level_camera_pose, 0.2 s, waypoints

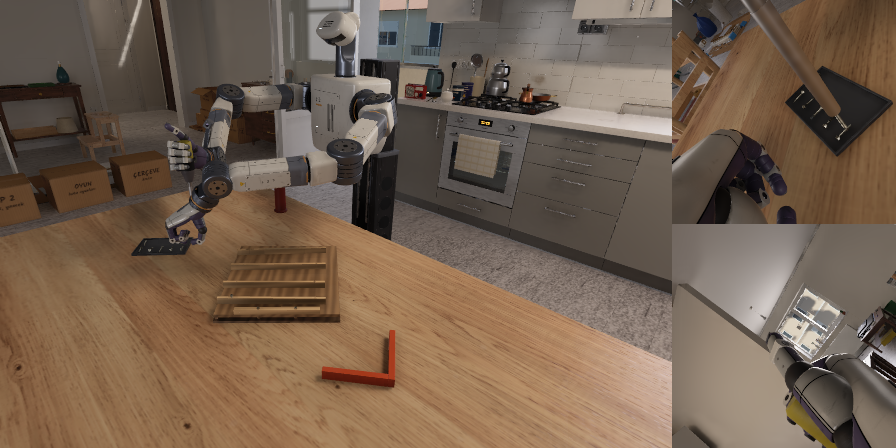R -357 254 953, 53 -24 -81, -84 -22 -49, 0, tips 68 94 79, 22 50 89, 5 45 85, -11 42 81, -29 47 76. L -381 501 908, 0 100 0, 100 0 -10, 3, tips 17 -34 107, 19 -60 108, 6 -43 74, -10 -40 66, -21 -39 60. Base. Camera 564, 1 43 90, 100 -1 0
R411564488553476419416478451000t500500500i500500500m500500500r500500500l500500500 L405625477500600500600500490003t500500500i500500500m500500500r500500500l500500500 B500500500

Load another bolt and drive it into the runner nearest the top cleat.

R411563488554477419416477451000t497501502i500498496m500500494r500500495l500500499 Lr500500501 B498510510
